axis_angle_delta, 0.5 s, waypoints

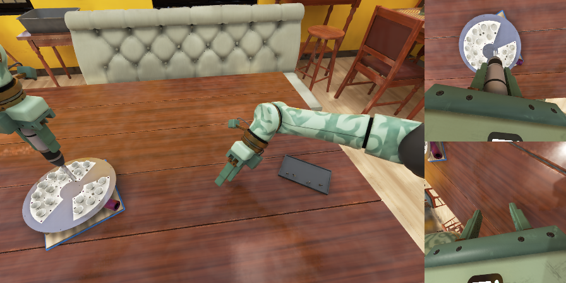R 500 -94 814, -25 57 -78, 55 -58 -60, 56. L 547 319 963, 0 -1 -100, -29 -96 1, 32. Base. Head -8 46. Camera 176 -11 1304, 69 -10 -72, -14 -99 0

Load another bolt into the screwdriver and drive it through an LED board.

right position: 0.7 -12.9 -0.4; rotation: -0.53 0.21 -0.82 55.6
left position: 2.5 7.4 -0.8; rotation: 0.05 0.00 1.00 16.7; gripper: 2.2
